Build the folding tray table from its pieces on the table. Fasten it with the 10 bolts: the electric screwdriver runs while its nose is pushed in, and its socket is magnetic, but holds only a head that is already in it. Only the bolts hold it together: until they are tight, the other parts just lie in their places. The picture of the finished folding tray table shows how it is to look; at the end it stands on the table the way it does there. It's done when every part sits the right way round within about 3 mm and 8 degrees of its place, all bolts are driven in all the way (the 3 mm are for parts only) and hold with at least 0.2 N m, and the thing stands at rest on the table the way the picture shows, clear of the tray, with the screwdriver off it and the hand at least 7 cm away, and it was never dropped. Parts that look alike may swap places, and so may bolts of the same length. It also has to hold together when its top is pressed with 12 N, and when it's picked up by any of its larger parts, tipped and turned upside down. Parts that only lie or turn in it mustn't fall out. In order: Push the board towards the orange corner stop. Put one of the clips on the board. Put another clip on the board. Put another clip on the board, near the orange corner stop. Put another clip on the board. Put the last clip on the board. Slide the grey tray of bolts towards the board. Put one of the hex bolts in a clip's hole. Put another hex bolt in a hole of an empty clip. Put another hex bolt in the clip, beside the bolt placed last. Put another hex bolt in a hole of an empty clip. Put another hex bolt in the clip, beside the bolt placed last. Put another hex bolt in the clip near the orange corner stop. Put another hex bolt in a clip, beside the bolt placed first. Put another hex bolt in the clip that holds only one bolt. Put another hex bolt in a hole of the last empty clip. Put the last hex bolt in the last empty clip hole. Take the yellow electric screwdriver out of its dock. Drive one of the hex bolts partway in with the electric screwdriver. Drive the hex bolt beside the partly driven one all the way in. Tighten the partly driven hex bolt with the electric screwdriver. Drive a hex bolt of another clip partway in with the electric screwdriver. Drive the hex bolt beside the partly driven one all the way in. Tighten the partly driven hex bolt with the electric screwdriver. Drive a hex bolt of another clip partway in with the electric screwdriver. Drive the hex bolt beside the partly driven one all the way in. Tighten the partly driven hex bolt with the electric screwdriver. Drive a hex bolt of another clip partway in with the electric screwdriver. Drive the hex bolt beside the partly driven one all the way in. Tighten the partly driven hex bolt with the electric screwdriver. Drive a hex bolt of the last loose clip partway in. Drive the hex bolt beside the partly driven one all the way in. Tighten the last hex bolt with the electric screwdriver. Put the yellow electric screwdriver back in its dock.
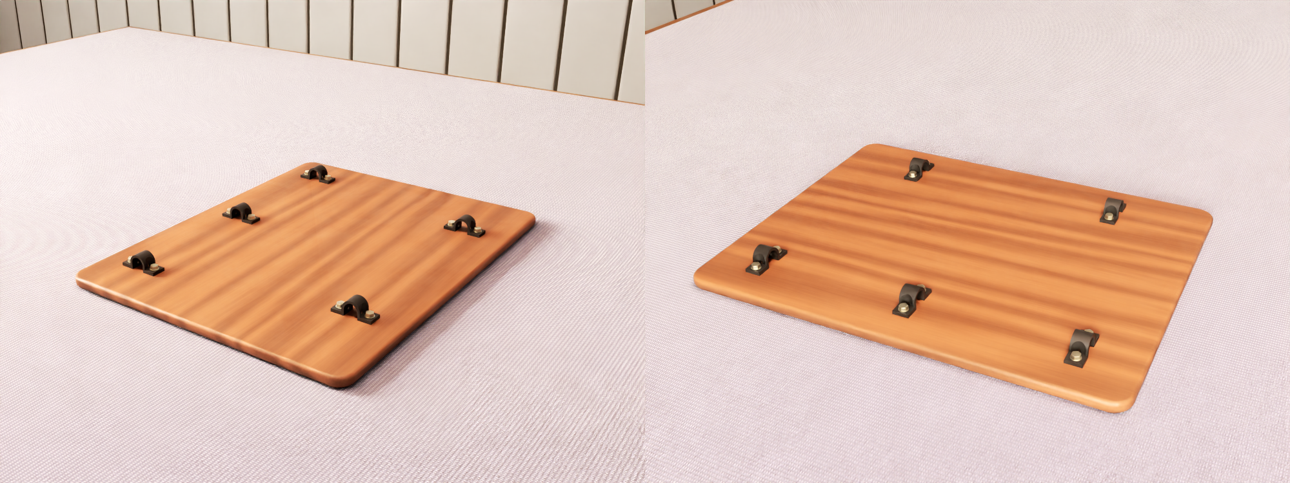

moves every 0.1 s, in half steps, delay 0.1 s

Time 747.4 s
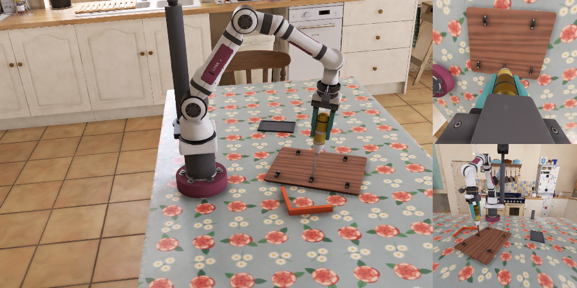C527 R570667572491599505592511461036

R485500497501500494500
R485498495501502494500
R485500495501500494500
R487500497501500496500
R489498498499500496500
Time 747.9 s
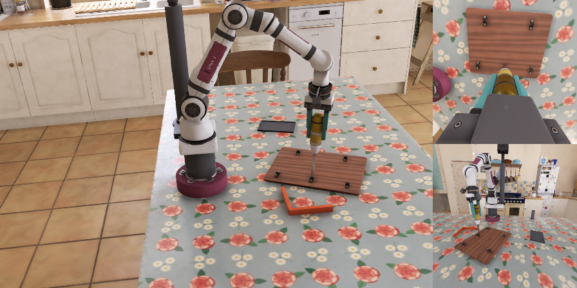C527 R567667571499600508592504461036

R491500498499500496500
R493500497500500498500
R495498497500500498500
hold
hold
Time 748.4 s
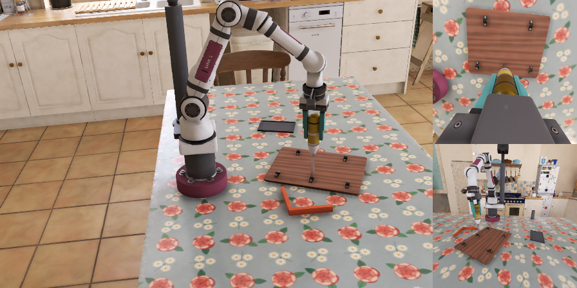C527 R565667571504600509592500460036

R500500500
hold
hold
hold
hold
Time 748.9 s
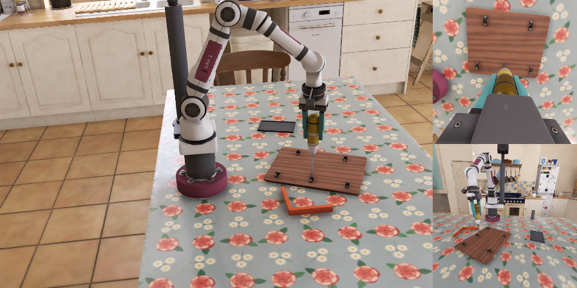C527 R565667571504600509592499461036

hold
hold
hold
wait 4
R498500502
hold
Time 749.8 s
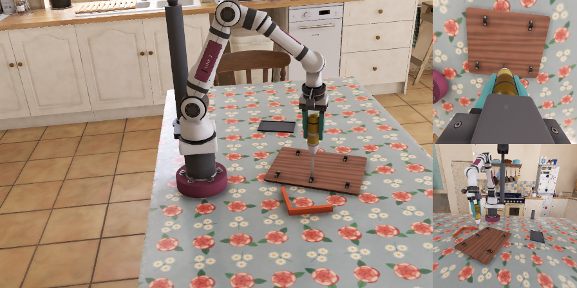C527 R565667571504600509592499461036

R498498498
hold
R499500496
R502500498
R502500500
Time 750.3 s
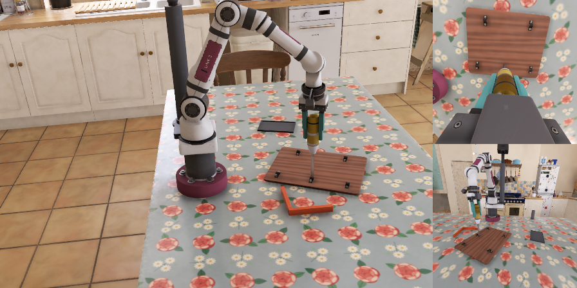C527 R565667571505600509592499461036

R502500502
R501498504
hold
R498500502
R498500500
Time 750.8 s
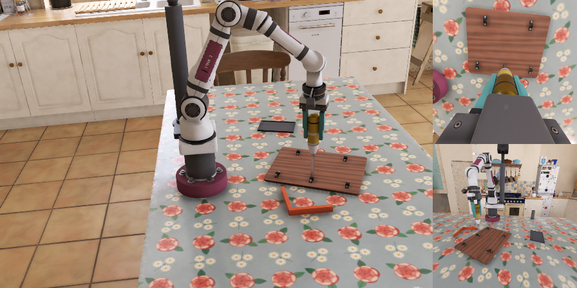C527 R565667571504600508592499461036

R496500501
R498500498
hold
hold
R500498500
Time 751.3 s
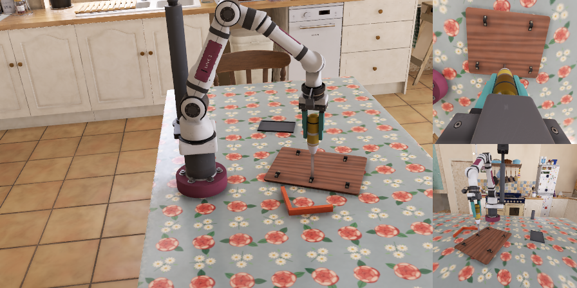C527 R565667571505600508592499461036

hold
R500500500
hold
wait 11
R500504500
R500506500
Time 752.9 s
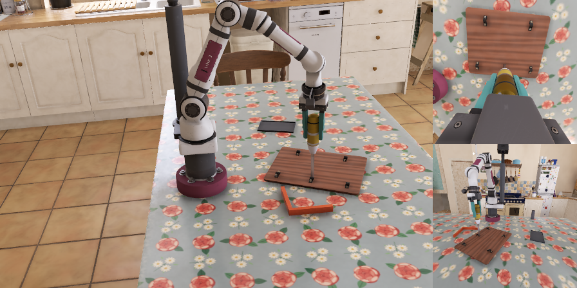C527 R565667571504600508592499461036

R498508500
R498508500
hold
hold
hold
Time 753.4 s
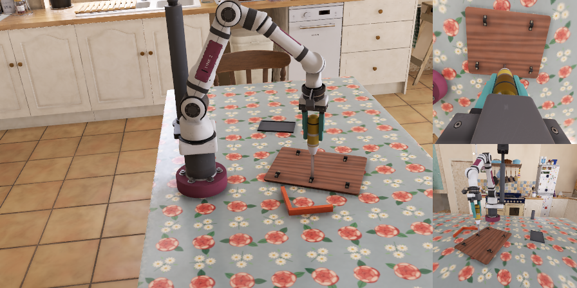C527 R565668571504600508592499461036

hold
hold
hold
hold
hold
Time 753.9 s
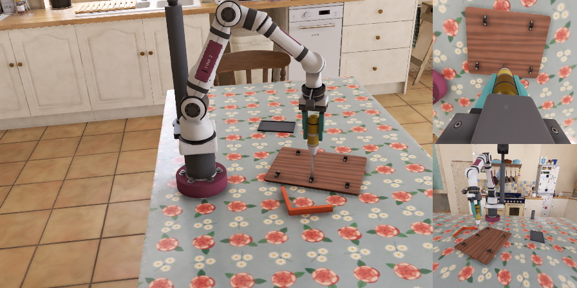C527 R565668571505600508592499461036

hold
hold
hold
hold
R500498500
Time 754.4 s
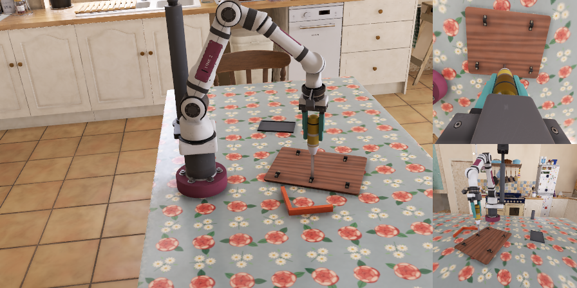C527 R565668571505600508592499461036

R500496500
hold
hold
hold
hold
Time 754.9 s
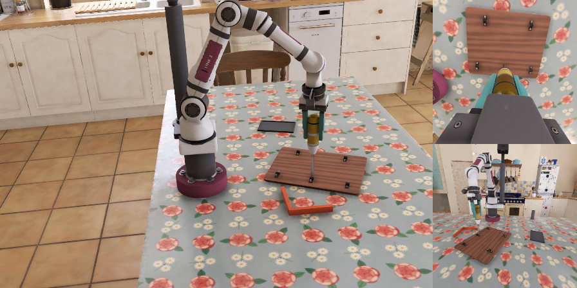C527 R565667571504600508592499461036

hold
hold
hold
hold
hold
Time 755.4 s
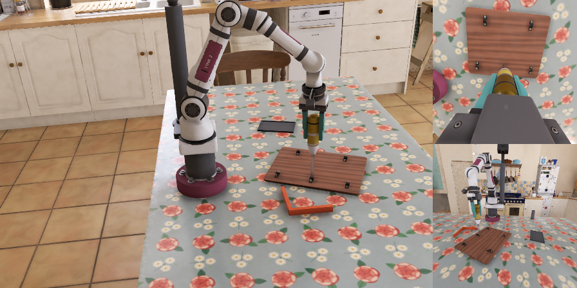C527 R565667571504600508592499461036

hold
hold
hold
hold
hold
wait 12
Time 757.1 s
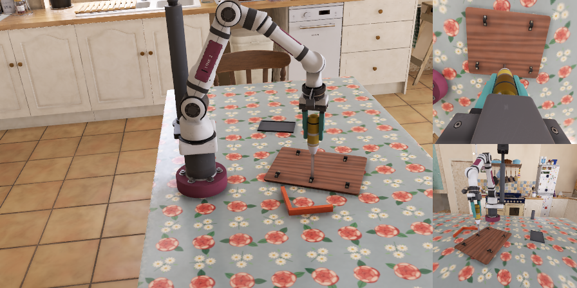C527 R565667571504600508592499461036

hold
hold
hold
hold
hold
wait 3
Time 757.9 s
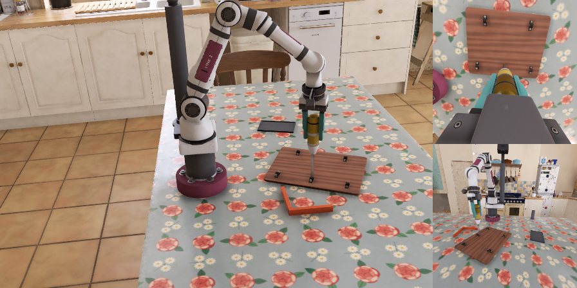C527 R565667571504600508592499461036

hold
hold
hold
hold
hold
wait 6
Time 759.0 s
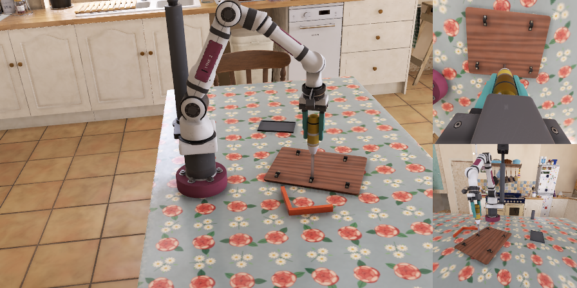C527 R565667571504600508592499461036

hold
R502500500
R511502496503500504500
R523502491504500509500
R532502487507500513500
R536504487507500515500
R538506486507500515500
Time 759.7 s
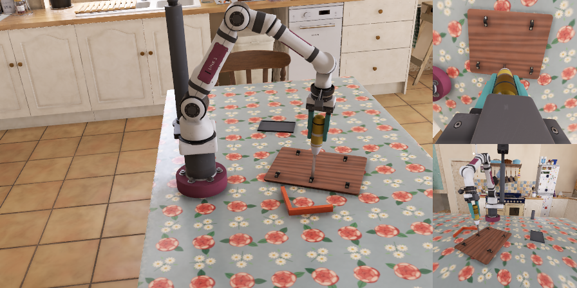C527 R569667570495599512592510461036

R538508486509500514500
R536510487509500514500
R532510487509500514500
R528510488507502513500
R520508490506502509500
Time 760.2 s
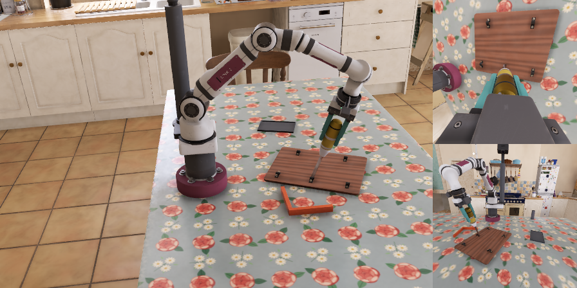C527 R577669567473594521587533463036

R513504493505500505500
R507500496503500504500
R504494499500500502500
R500488500
R498488500
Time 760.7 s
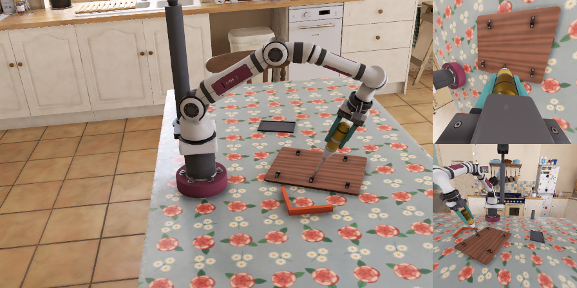C527 R579670565465591524584541464036

R494488499499500496500
R485484499496500489500
R477480497492498481500
R469480498486498472500
R463484497485500466500
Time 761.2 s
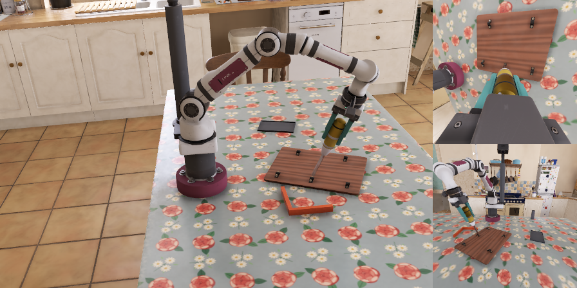C527 R577666565473594521587533464036

R458488496485500466500
R462488495486500470500
R473490497489500478500
R484494499495500487500
hold
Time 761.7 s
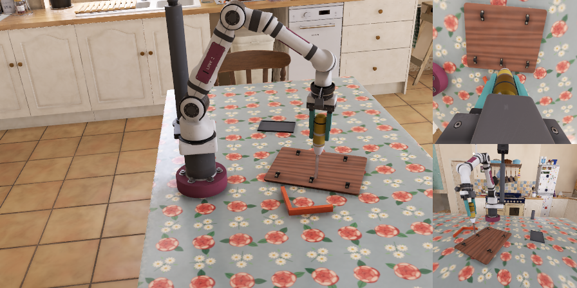C527 R568664564502600509592502460036

R496498501500500500500
hold
hold
hold
hold
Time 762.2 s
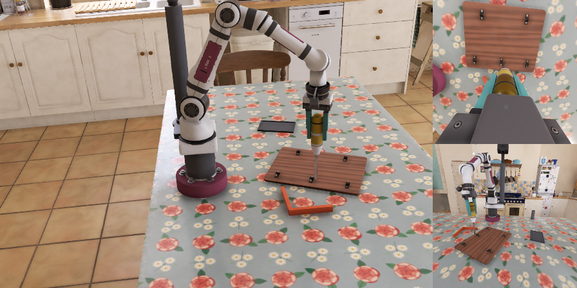C527 R566664564504600508592499460036

hold
hold
hold
hold
hold
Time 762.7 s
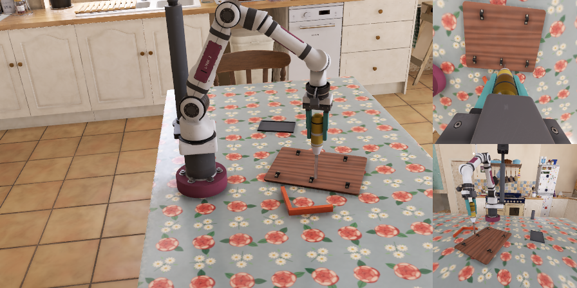C527 R566664564504600508592499460036

hold
R496498503498500498500
R493498507494500499500
R489500515492498500500
R486502519489498498500
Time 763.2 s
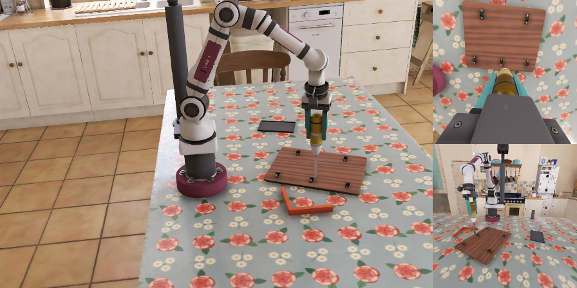C527 R566664565505600506592498460036

R484504522489500496500
R484504520489500498500
R487502515492500500500
R492500510496500499500
hold
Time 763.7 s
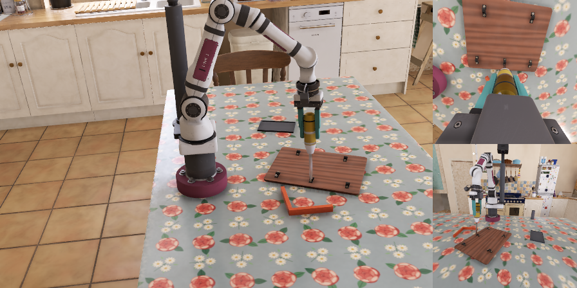C527 R562665570507600497592492462036

R498500500500500500500
R500498500
hold
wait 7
R500500500
hold
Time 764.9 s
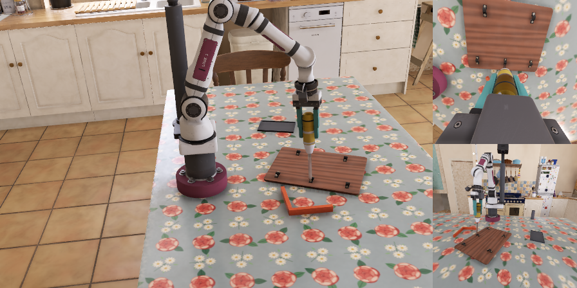C527 R561665570507600496592492462036

hold
R500498500
hold
R500500500
hold
R500500500
hold
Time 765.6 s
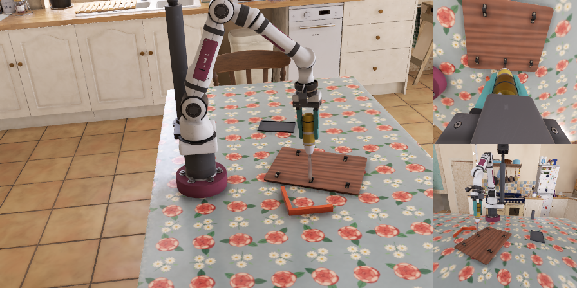C527 R561666570507600496592492462036

hold
R500498500
R502500500
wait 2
R500498500
R500500500
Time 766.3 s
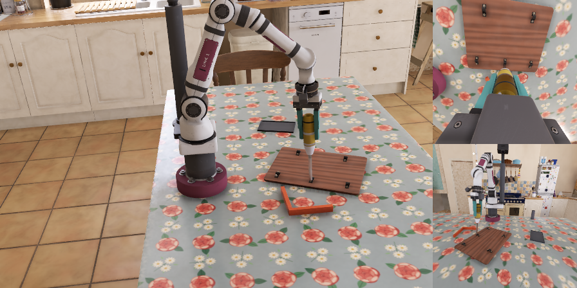C527 R562666570507600496592492462036

hold
R500500500
hold
hold
R500498498
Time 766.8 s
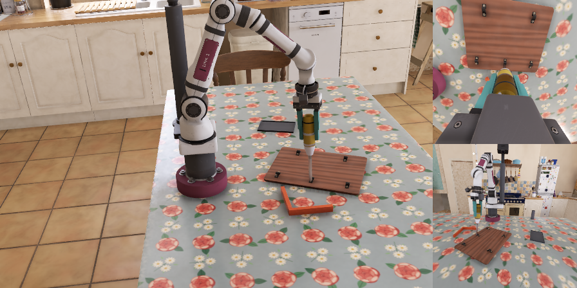C527 R562667570507600496592492461036

hold
R500500500
R500500500498500500500
hold
hold
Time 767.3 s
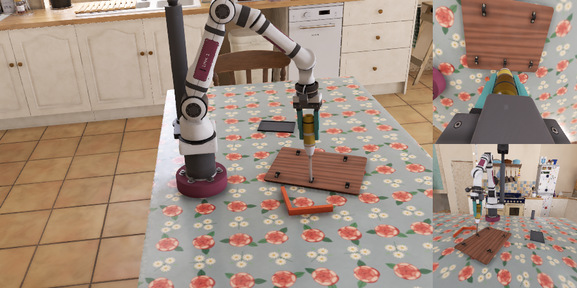C527 R562667570507600496592492462036

hold
hold
hold
hold
hold
